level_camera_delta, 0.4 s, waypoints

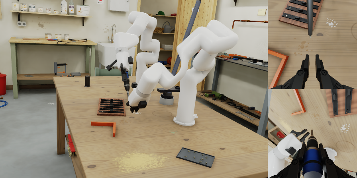R -24 328 1413, 20 84 -51, 27 45 85, 31. L 38 457 1271, -21 80 56, 93 -1 37, 15. Camera 560, 2 27 96, 100 -7 0

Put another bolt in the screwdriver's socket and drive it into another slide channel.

R428498550526469525469 L556506442497481474497
